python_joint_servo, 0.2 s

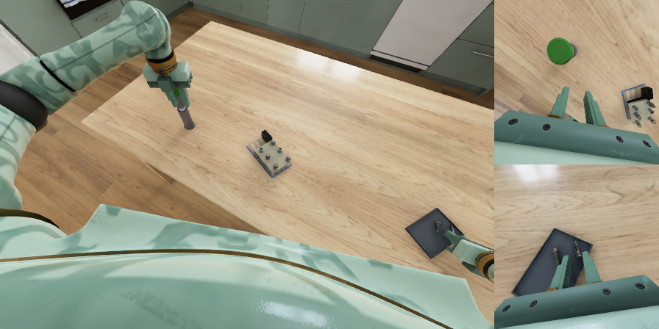R joints 40 94 -102 102 -25 -34 142, 292 -597 27, 59 -27 -76, -28 -95 12, 23. L joints 69 49 -63 93 113 -119 90, 510 300 191, 0 0 -100, 19 -98 0, 29. Torso joints 345. Base. Camera 126 11 601, 45 9 -89, 19 -98 0
right.servo_j([0.695, 1.636, -1.772, 1.784, -0.444, -0.589, 2.472])
right.gripper.move(0.023)
left.servo_j([1.212, 0.851, -1.094, 1.619, 1.977, -2.078, 1.572])
left.gripper.move(0.029)
torso.move(0.345)
base.move(0.000, 0.000, 0.000)

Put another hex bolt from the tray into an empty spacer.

right.servo_j([0.708, 1.672, -1.744, 1.783, -0.484, -0.510, 2.432])
